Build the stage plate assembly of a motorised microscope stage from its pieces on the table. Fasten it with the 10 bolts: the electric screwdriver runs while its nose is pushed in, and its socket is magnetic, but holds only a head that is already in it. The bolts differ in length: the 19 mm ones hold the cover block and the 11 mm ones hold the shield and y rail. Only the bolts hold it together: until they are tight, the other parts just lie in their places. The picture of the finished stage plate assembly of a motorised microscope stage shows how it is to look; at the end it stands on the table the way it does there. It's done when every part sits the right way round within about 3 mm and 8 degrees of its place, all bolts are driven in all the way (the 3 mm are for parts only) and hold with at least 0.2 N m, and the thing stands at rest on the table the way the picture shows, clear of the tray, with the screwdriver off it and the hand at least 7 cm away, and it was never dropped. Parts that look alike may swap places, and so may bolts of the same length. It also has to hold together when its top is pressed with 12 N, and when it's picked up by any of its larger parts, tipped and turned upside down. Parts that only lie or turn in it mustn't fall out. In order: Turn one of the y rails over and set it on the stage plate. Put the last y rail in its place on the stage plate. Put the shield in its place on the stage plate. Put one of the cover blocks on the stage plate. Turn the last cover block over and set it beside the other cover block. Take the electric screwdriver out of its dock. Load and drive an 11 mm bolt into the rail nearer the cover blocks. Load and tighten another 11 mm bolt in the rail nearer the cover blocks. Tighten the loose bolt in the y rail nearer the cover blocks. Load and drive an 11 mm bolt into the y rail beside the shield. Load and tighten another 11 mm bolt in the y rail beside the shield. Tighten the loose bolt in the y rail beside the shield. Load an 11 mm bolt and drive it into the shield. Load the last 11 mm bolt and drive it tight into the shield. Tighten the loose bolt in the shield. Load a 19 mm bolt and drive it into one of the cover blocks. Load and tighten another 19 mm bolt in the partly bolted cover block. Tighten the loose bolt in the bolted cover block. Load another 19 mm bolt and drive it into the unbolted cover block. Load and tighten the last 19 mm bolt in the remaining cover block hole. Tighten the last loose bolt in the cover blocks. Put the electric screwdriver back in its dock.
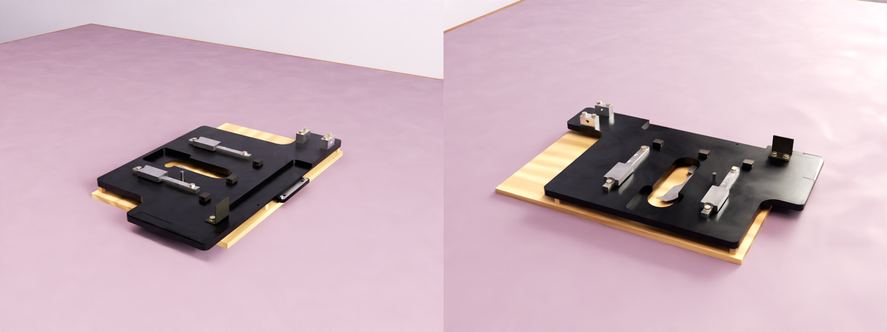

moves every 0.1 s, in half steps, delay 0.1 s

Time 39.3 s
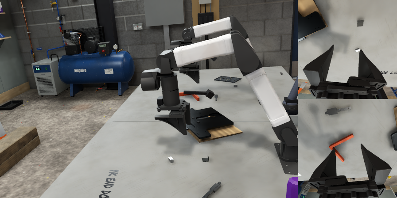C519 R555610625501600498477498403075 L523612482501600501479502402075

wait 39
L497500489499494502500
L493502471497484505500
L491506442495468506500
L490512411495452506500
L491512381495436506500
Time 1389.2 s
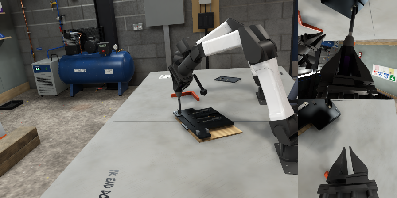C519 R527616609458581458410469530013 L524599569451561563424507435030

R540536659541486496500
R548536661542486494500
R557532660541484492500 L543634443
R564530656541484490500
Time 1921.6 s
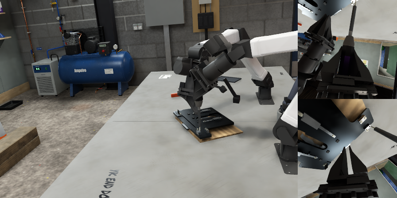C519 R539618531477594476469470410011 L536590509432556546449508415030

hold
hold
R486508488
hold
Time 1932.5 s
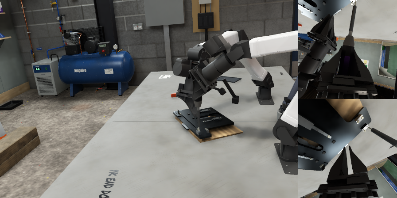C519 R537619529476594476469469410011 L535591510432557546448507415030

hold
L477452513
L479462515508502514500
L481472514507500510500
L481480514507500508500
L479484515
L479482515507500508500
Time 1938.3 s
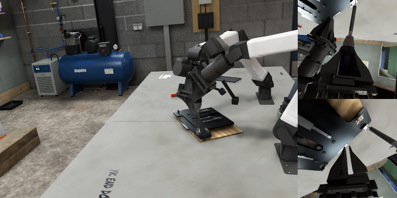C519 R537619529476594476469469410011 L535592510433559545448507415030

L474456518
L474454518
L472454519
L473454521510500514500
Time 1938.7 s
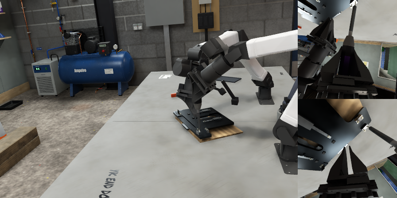C519 R537619529476594476469469410011 L535593510433559545448507415030

L473454521
L473454521
hold
hold
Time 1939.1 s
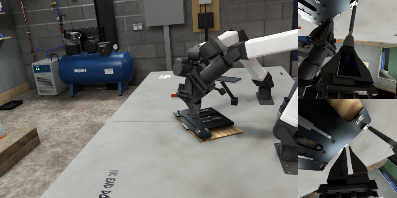C519 R537619529476594476469469410011 L534594510434560545448507415030

L474450518
hold
hold
hold
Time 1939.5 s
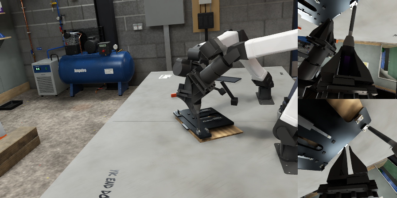C519 R537619529476594476469469410011 L534594510434560545448507415030

hold
hold
hold
hold
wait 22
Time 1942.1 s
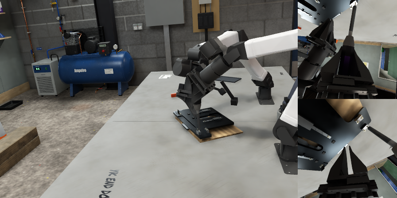C519 R537619529476594476469469410011 L534594510434560545448507415030

hold
hold
hold
hold
hold
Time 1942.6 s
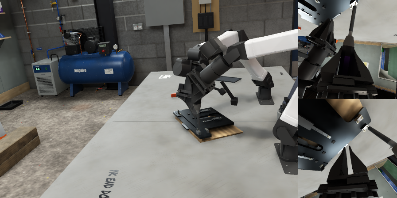C519 R537619529476594476469469410011 L534594510434560545448507415030

hold
hold
hold
hold
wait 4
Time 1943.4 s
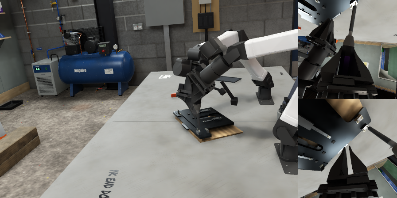C519 R537619529476594476469469410011 L534594510434560545448507415030

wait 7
L476458518510500514500
L477470515508500512500
L479476515507500510500
L479480515507500508500
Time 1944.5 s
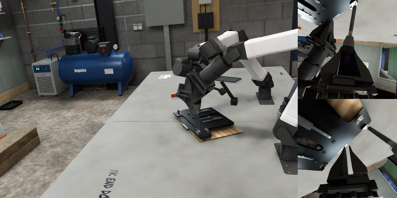C519 R537619529476594476469469410011 L534594510434561545448507415030

L477480515
L477480515507500508500
L477480515
hold
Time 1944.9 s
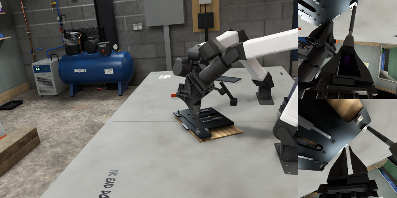C519 R537619529476594476469469410011 L534595511435561544448507415030

hold
hold
hold
hold
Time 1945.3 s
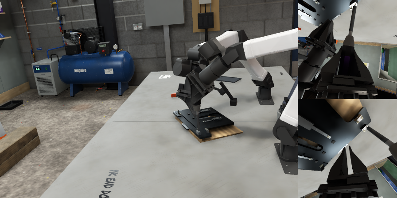C519 R537619529476594476469469410011 L534595511435561544448507415030

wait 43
L484482511504500507500
L495490506504502505500
L504498499501502502500
L505500496
hold
hold
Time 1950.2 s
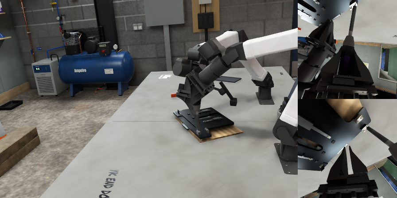C519 R537619529476594476469469410011 L534595511435561544448507415030

L505504496500502500500
L505510496499500498500
L510524493496500493500
L525552484488500483500
L536576474484500474500
L547594467478500467500
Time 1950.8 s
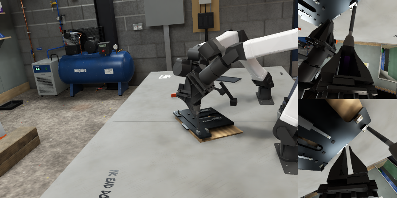C519 R537619529476594476469469410011 L534595511435561544448507415030

L554604463476500463500
L556604462476500463500
hold
hold
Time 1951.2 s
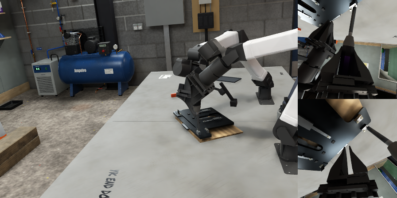C519 R537619529476594476469469410011 L534597510435562544448506415030

L556596464476500463500
L556598462
L548586467479500467500
L526550482488500481500
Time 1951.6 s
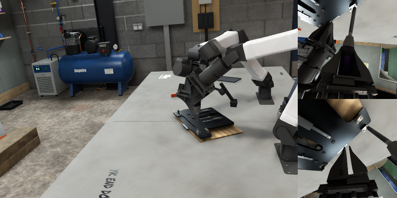C519 R537619529476594476469469410011 L534597510435562544448506415030

L507512496496500493500
L493484504504500505500
L486464508508500512500
L484464509508500512500
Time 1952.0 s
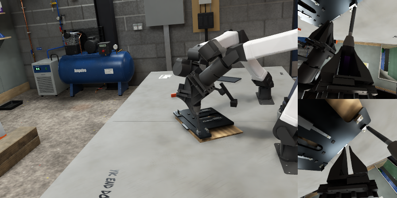C519 R537619529476594476469469410011 L534596510435561544448507415030

L484466509508500512500
hold
hold
hold
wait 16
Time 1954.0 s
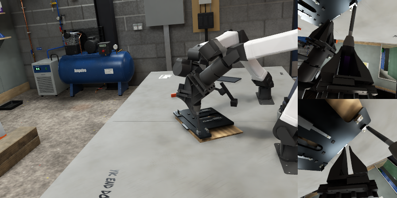C519 R537619529476594476469469410011 L534595510434561545448507415030

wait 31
L486474508507500510500
L495492504503500503500
L505516496496500495500
L521544487489500484500
L535572479484500475500
L546588472480500468500
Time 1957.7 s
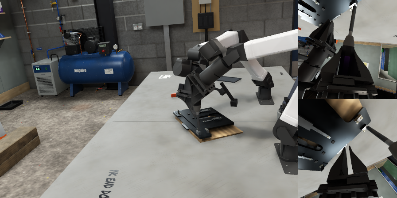C519 R537619528476594476469469410011 L534595510434561545448507415030

L552602465476500463500
L554602465
L554600465476500463500
L554600465
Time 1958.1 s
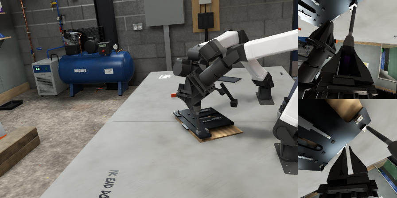C519 R537619528476594476469469410011 L534597510435561544448506415030

hold
L556598464
hold
L556598462
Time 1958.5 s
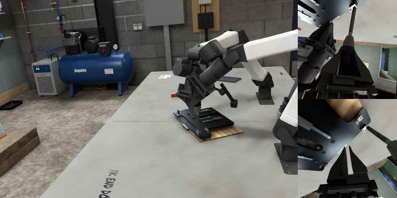C519 R537619528476594476469469410011 L534597510435561544448506415030

hold
hold
L556596462476500463500
L558598464
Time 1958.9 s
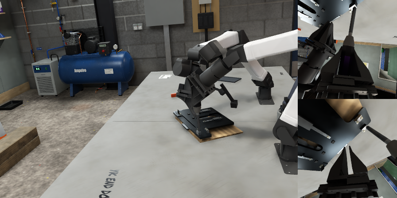C519 R537619528476594476469469410011 L534597510435561544448506415030

hold
hold
hold
L556596462
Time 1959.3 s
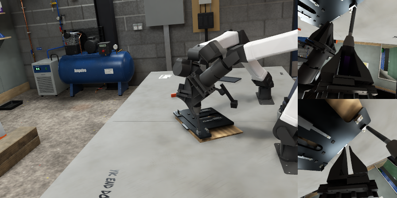C519 R537619528476594476469469410011 L535597510435561544448506415030

hold
L556596462
hold
hold
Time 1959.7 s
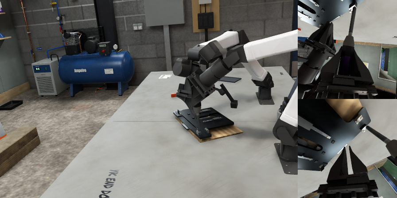C519 R537619528476594476469469410011 L534598510435561544448506415030

L556598464
hold
hold
L556598462
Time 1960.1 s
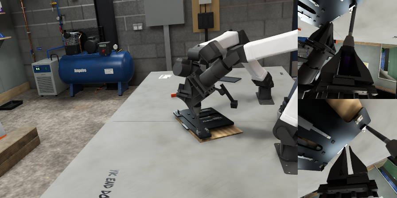C519 R537619528476594476469469410011 L535598510435561544448506415030

hold
hold
hold
hold
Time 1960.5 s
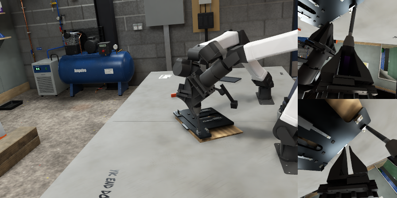C519 R537619528476594476469469410011 L534598510435561544448506415030

hold
hold
hold
hold
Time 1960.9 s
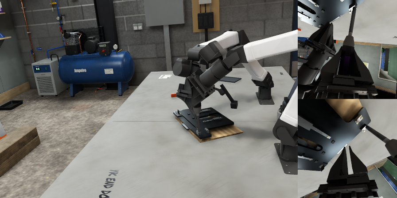C519 R537619528476594476469469410011 L534598510435561544448506415030

hold
hold
hold
L556596462476500463490
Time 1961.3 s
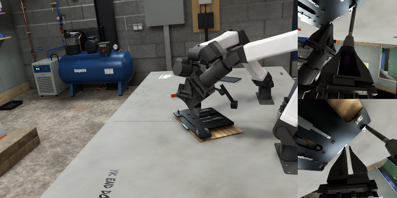C519 R537619528476594476469469410011 L534598510435561544448506415029

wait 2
L553588467477502465500
L533554479485502477500
L511514497493502492500
L498484507501502504500
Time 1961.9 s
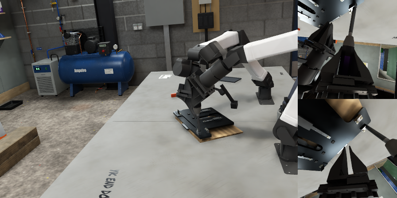C519 R537619528476594476469469410011 L534598510434561544449507414030

L486460515508502512500
L483458513508502514500
hold
hold
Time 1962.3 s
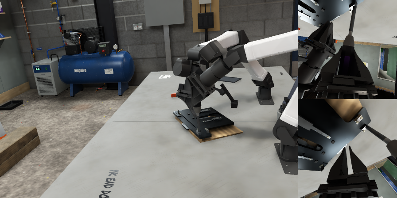C519 R537619528476594476469469410011 L534597510434560545449507414030

hold
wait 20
R496506501 L483460513
R507480517498500501500 L483442513
R517454537498498499500 L484422517508504514500
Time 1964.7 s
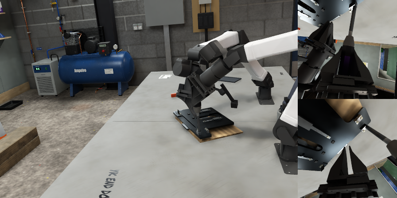C519 R537619529476594476469469410011 L534597510434560545449507414030

R528434565 L487406525511506516500
R530428585496498499500 L490398530514508519500
R510460583496498499500 L491412534520508523500
R491506559498498499500 L495446531521506521500
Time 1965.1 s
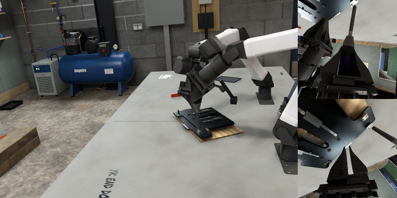C519 R539616535477594476468470410011 L534592512434559546448508415030

R475534507500498500500 L499472523
R473548460501498502500 L496480520
R475546439
R480538433 L491470519
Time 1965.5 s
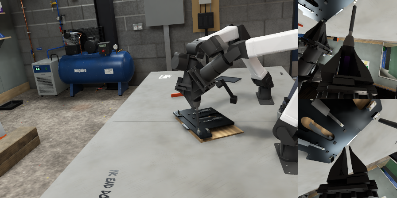C519 R537616540477594477467470410011 L535592513434558548447508416030

R485522444
R488512462499502504500
hold
R485510486
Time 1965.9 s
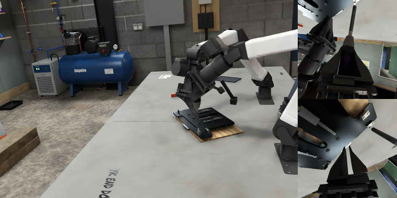C519 R537619533477594476469469410011 L535592513433557548447508416030

hold
L491464517515502514500
hold
hold
hold
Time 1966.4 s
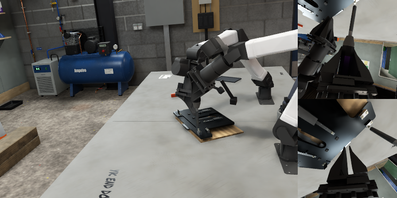C519 R537619532477594476469469410011 L535592513433557548447508416030

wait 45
R489514493
hold
hold
L490472516512500511500
L490482516509498508500
L488486514508498506500
L488488514
hold
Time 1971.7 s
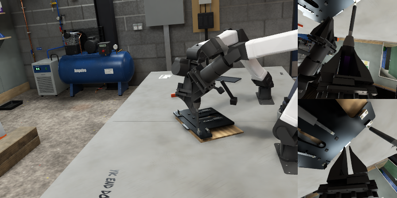C519 R537619532477594476469469410011 L535593513433557548447508416030

hold
hold
hold
hold
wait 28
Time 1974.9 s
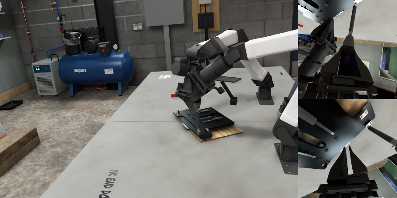C519 R537619532476594476469469410011 L535593513434558548447509416030

hold
hold
hold
hold
hold
hold
hold
hold
hold
hold
hold
hold
hold
hold
hold
hold
L485472513508500512500
L484458511507502517500
L484452511508504520500
L484450511
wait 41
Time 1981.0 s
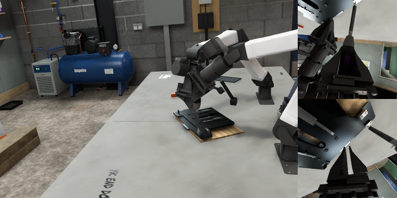C519 R537619532476594476469469410011 L535593513434558548446508416030

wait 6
L483458513509502516500
L481470514508500512500
L480478516507500510500
L478482517507500508500
L478482517
hold
L480472516507500510500
hold
